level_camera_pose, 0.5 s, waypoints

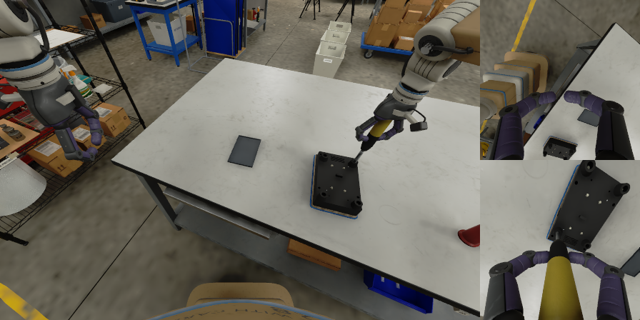R 383 407 413, -4 100 4, -99 -4 -10, 22, tips 0 -21 129, 0 18 130. L -290 290 270, 0 100 1, -19 -1 98, 11, tips 0 14 130, 0 -14 131. Base. Head 0 50. Camera 567, 0 77 64, 100 0 0
R596602353496600504401496490022t500500500i500500500 L427573318500600501481499598011t500500500i500500500 B500500500 E500500

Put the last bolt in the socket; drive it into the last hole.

R596604353496600503401496490007t500518490i500471480 L428573318500600501481499598011
